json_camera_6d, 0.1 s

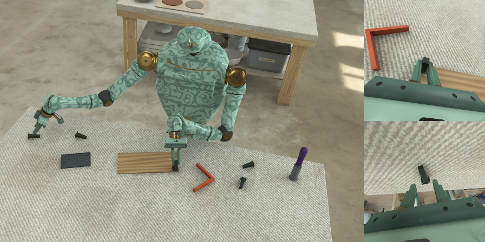R -780 42 2000, -60 65 47, 11 65 -75, 42. L -31 210 1898, 1 99 -14, -99 -1 -15, 15. Base. Camera 1441, 7 -76 -65
{"right": {"position": [-0.780, 0.042, 2.000], "rotation": [0.794, 0.399, 0.458, 0.107, 0.650, -0.752], "gripper": 0.042}, "left": {"position": [-0.031, 0.210, 1.898], "rotation": [0.148, -0.142, -0.979, -0.989, -0.013, -0.147], "gripper": 0.015}, "base": [0.000, 0.000, 0.000]}

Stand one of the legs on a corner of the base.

{"right": {"position": [-0.780, 0.042, 2.000], "rotation": [0.795, 0.399, 0.458, 0.107, 0.650, -0.752], "gripper": 0.042}, "left": {"position": [-0.031, 0.214, 1.901], "rotation": [0.148, -0.141, -0.979, -0.989, -0.012, -0.147], "gripper": 0.000}, "base": [0.000, 0.000, 0.000]}
